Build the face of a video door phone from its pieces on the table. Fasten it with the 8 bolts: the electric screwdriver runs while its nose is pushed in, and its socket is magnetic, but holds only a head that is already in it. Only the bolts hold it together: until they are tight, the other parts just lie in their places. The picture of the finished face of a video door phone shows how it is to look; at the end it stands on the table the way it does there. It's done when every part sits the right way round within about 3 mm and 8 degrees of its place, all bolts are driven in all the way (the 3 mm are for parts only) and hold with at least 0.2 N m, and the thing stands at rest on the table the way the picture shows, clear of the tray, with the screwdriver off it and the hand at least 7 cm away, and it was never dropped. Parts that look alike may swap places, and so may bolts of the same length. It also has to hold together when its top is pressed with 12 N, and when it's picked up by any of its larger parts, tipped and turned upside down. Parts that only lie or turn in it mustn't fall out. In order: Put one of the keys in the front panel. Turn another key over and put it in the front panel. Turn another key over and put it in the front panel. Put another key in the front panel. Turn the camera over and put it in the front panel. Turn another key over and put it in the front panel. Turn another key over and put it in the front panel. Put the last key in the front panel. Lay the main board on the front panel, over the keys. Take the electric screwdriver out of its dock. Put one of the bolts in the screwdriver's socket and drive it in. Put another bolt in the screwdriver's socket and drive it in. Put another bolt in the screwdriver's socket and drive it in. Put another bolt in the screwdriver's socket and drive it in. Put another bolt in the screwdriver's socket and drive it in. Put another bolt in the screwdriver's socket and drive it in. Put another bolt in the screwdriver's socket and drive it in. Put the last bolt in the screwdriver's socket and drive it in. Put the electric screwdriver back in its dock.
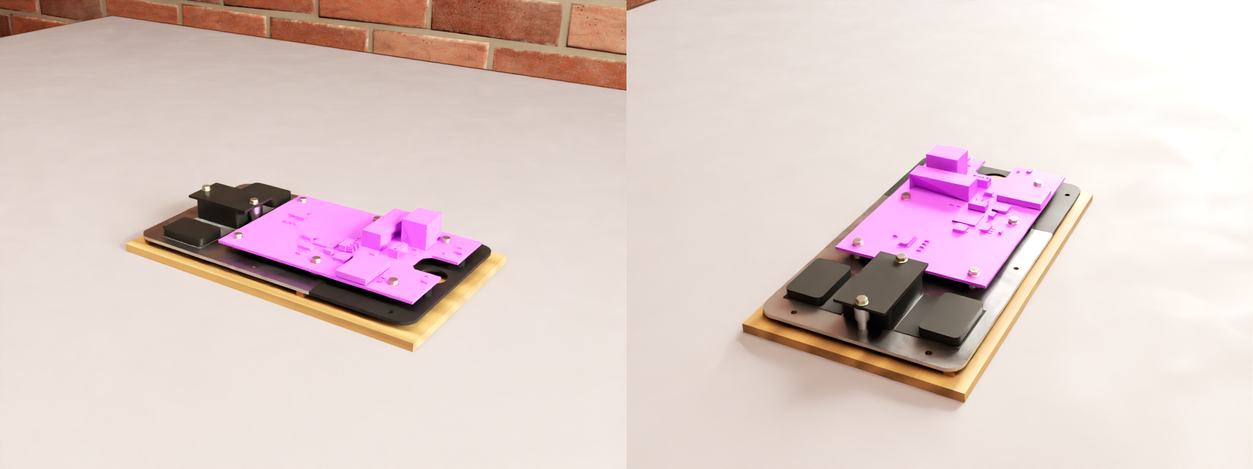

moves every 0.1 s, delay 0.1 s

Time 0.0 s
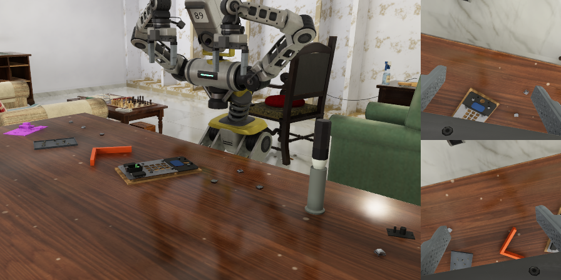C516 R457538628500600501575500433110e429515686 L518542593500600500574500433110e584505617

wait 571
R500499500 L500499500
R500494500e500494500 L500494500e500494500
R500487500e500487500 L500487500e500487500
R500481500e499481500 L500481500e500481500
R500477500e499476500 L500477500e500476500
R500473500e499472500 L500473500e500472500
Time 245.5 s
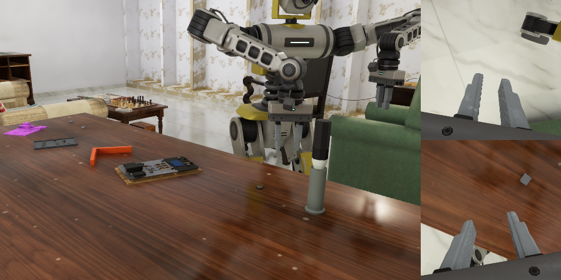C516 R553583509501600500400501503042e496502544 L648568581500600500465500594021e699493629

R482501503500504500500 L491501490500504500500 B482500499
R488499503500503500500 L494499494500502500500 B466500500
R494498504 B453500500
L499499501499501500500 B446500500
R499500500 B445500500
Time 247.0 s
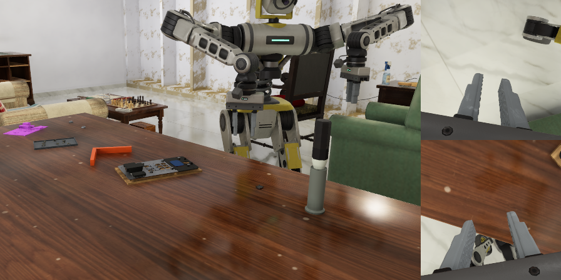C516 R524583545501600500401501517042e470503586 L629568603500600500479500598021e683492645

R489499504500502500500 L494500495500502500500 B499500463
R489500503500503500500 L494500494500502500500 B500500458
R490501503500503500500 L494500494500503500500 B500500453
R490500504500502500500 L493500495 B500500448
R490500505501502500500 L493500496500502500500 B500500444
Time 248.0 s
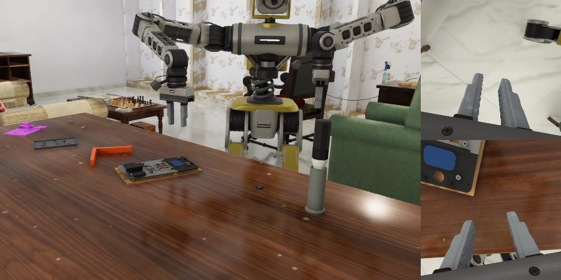C516 R469583578501600500421501561042e438504639 L588568581500600501527499596021e655491594

R495500505 L495500499 B500500423
R495500505500501500500 L495500499500501500500 B500500420
R496500505500501500500 L495500499500501500500 B500500418
R497500505500501500500 L496500500 B500500416
R498500504500501500500 L497500500500501501500 B500500415
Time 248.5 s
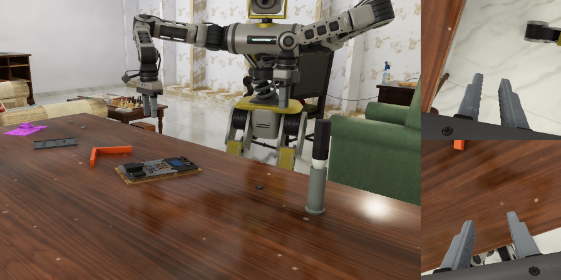C516 R445583609501600500441501581042e433504672 L560568577501600501553499585021e632490574

R498500504500501500500 L498500500 B500500413
R499500503 L498500500499501500500 B500500412
R499500503 L498500501499501500500 B500500412
R500500502500501500500 L499499501500501500500 B500500412
B500500412
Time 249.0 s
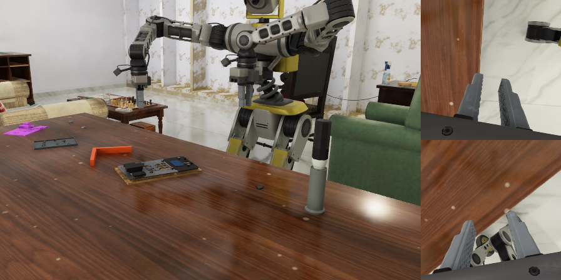C516 R430583656501600499475501597042e443505723 L526568584500600500581500559021e587490555

B500500413
R500500499 B500500414
L501500499 B500500415
R500500498501499500500 B500500416
R499500497 L502500499500499500500 B500500418
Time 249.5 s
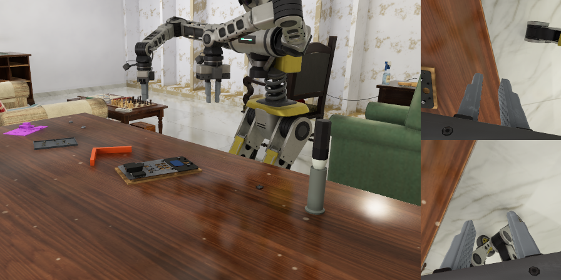C516 R431583698501600499506501600042e464504758 L500568600501600500595499531021e549490553

R499500496 L502500499 B500500420
R499500496500499500500 L502500498500499500500 B500500423
R499500495 L503500497e504497499 B500500426
R498500494500499500500 L503500496500499501500 B500500429
R498499494500499500500 L503500496500498501500 B500500432
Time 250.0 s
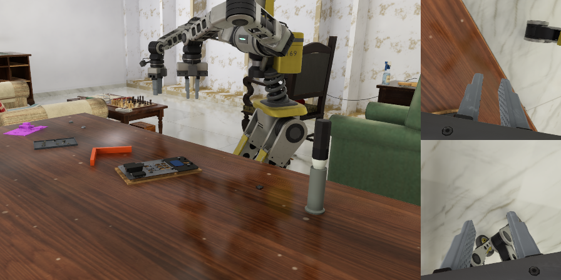C516 R442583731501600499533501595042e489504780 L483568619500600500600500505021e518490560

R497499494500498500500 L503500496500498500500 B500500436
R496500493500498500500 L503500495500498500500 B500500440
R496500493500498500500 L503500495500498500500 B500500444
R496500493500498500500 L503500494500498500500 B500500449
R495500492500498500500 L503500494500498500500 B500500453
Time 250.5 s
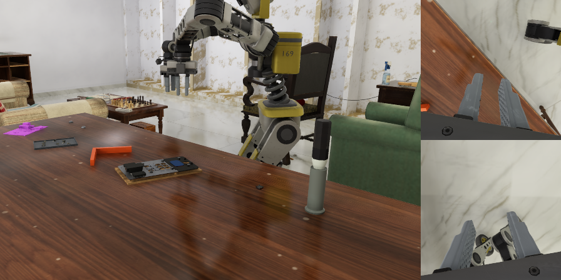C516 R455583753500600499549501587042e511504791 L474568635500600500599500487021e496490570

R494500491500498500500 L503500493500498500500 B500500458
R494500492500498500500 L503500493500498500500 B500500463
R493500492500498500500 L503500493500498500500 B500500468
R493500491500498500500 L503500493500498500500 B500500473
R492500491500497500500 L502500492500497500500 B500500479
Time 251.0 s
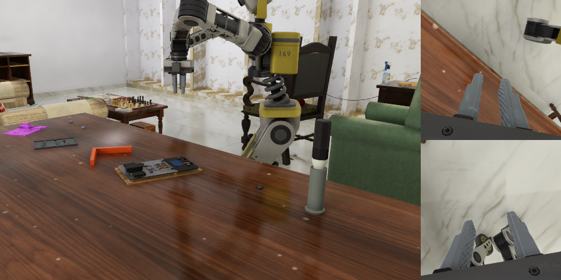C516 R462583762500600499557501582042e522504794 L471568643500600500597500477021e486491576

R492500491500497500500 L502500492500497500500 B500500485
R492500491500497500500 L503500492500498500500 B500500490
R493500491 L503501492500498500500
R493500492500498500500 L503501492500497500500 B507500499
R494500493500498500500 L502500493 B520500500
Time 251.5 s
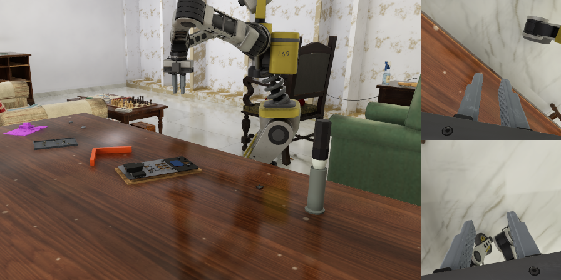C516 R461583761500600499557501582042e522504793 L471568642500600500598500478021e485492575

R494501495 L500500496 B536500500
R496502498500499500500 B548500500
R498501500 L499501500 B555500500
B554500500
B546500500
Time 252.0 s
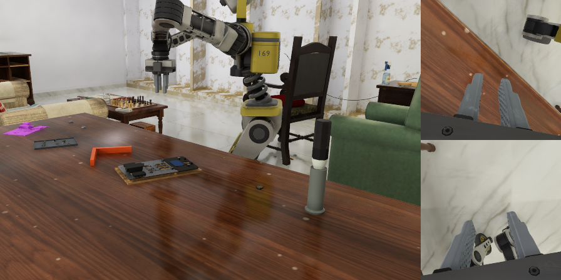C516 R435583765500600499555501584042e495504797 L447568645500600500598500480021e462493578

L501500500500499500500 B533500500
B516500500
R501499499 L502499499 B504500503
R499499496 L503499497 B501500510
R494499492500498500500 L503499493500498500500 B504500520
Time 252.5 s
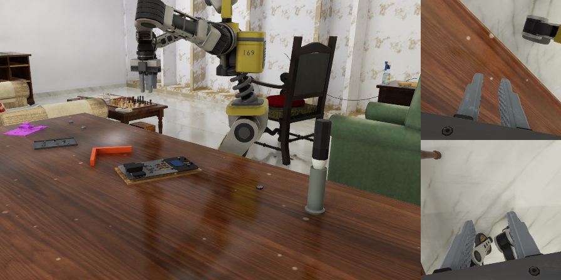C516 R426583766500600499554501584042e486504798 L438568647500600500598500481021e453493579

R489501487500496500500 L502501489500496500500 B508500530
R488500484500496500500e486497488 L504500487500496500500 B512500539
R489499484500496500500 L507500487500496500500e512502489 B515501547
R490499485500496500500 L506500488500496500500 B517501555
R492501485500496500500 L506501489500496500500 B518501562
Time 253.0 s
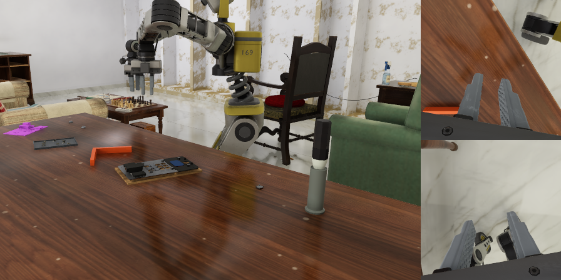C516 R405583744501600499537501593042e462503788 L441568630500600500600500501021e467494567

R493500485500496500500 L507500491500496500500 B520501568
R494500486500497500500 L507500492500497500500 B521501573
R496500488500497500500 L506500493500498499500 B523502577
R498500490 L505500495500498499500 B523502580
R498500491500498501500 L505500496500498500500 B524502582
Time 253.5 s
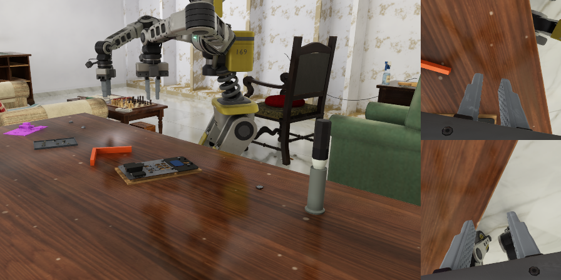C516 R378583698501600499501501600042e416504754 L452568603501600500593499536021e499497551

R499500494 L504500497 B524502583
R500499497 B524502583
B523502582
R500500501 L500500501 B523501579
R499500503 L498500501 B522501575
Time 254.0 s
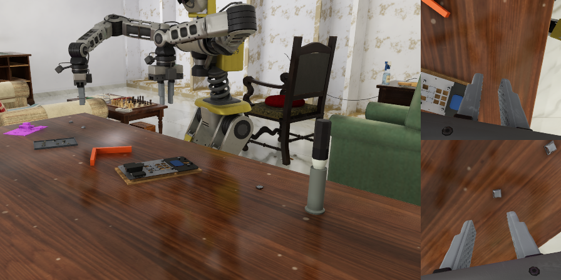C516 R368583650501600499470501595042e386504716 L467568584500600500578500563021e528498549

R498500507500501500500 L495500502500501500500 B520501570
R498500509500502500500 L494500502500502500500 B518501564
R498500511500503500500 L493500502500503500500 B517501557
R497500512500503500500 L491500501500503500500 B515501550
R495500514500503500500 L490500501500503500500 B512501542
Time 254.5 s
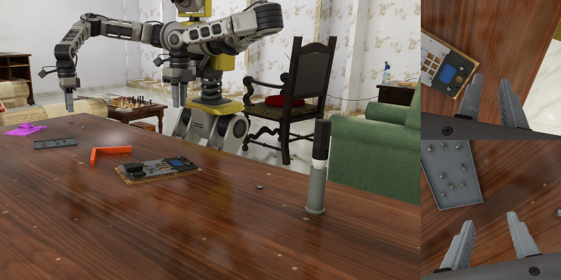C516 R367583620501600500453501588042e371503688 L477568574500600501564500577021e544496552

R494500515500503500500 L489500502500503500500 B509500533
R494500517500504500500 L487499503499504500500 B507500523
R493500518500504500500 L486499502499504500500 B504500514
R492500519500504500500 L486500502500504500500 B503500505
R493499518500504500500 L487500502500504500500 B509500501
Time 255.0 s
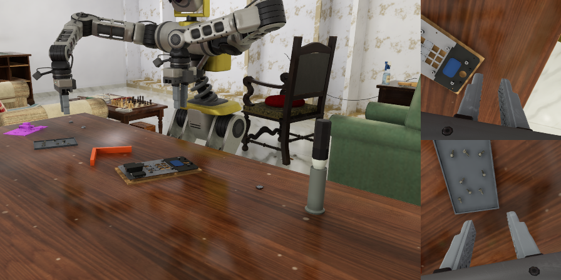C516 R365583617501600500452501588042e366503684 L476568571500600500563500577021e543494552

R495500514500504500500 L489500501500503500500 B518500499
R496502506 L493501499 B520500500
R498501502 L497501499501501500500 B512500500
hold
hold
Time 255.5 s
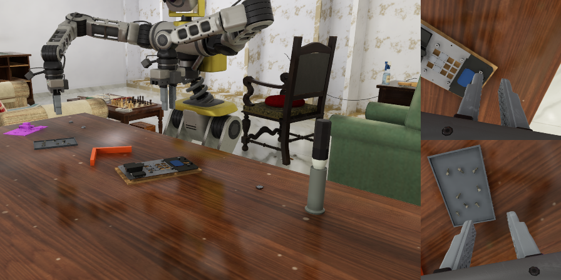C516 R359583616501600500455501589042e361503683 L468568566500600501566499575021e534493546

hold
hold
hold
hold
hold
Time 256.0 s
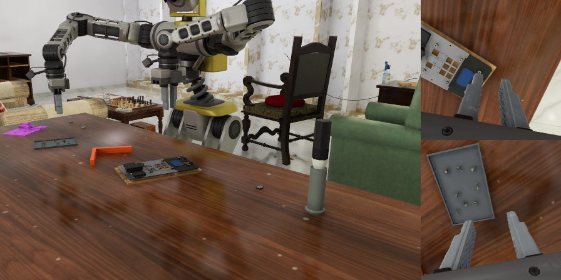C516 R359583616501600500455501589042e362503684 L469568567500600501566500575021e535493546

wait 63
R499501504500497500500 L500496500
R498502509500494500503 L500492500
R497504518500488500500 L499487501501500500500
R496505526500482500493 L497483502504501501500
R494507536500475500500 L492483505509502502500
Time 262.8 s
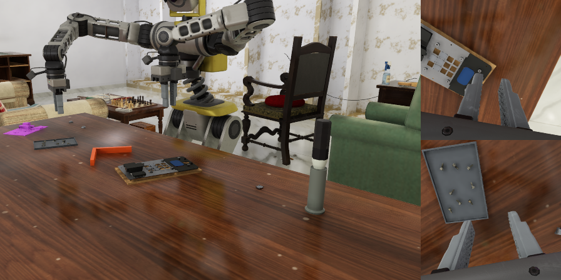C516 R359584621501600500444501583045e361504691 L468564567500600502566499575021e536492547

R493508544500470500491 L488488508515503504504
R492510548500467500500 L481496511522504507500
R492511549500466500497 L475504513527505510500
R492511549500466500500 L471509514530505514500
R491510549500466500500 L470510514530504517500
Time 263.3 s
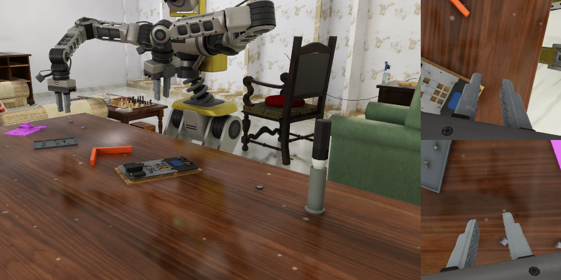C516 R355589645501600499408501539032e365510715 L459561572490592538573481566025e535500544

R492509549500465500500 L469510513529501521500e497531495
R492508549500465500496 L468509511527499524500
R492509549501466500500 L468508510525496526503
R493510548501467500500 L468508509523493527500
R494510543501470500500 L468508508520489527495
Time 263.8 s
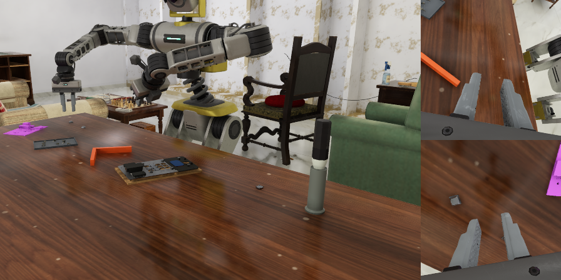C516 R350594671501600499402500478028e378517737 L442565579459552575581482557028e534519543

R494508536500475500497e520504522 L468507507518487527496
R495505527500482500500 L472506505515486525500
R497503518500488500500 L477507503511486521500
R499501509500494500500 L484505502508488515500
L489502502505492510500
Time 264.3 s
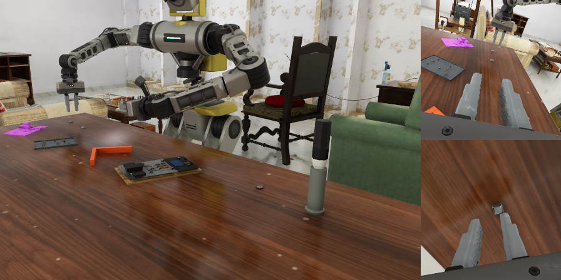C516 R348597686501600499416500446025e385519744 L428569581431510571571497570024e534537546

L494501501502496505500
R500501500501500500500
hold
hold
hold
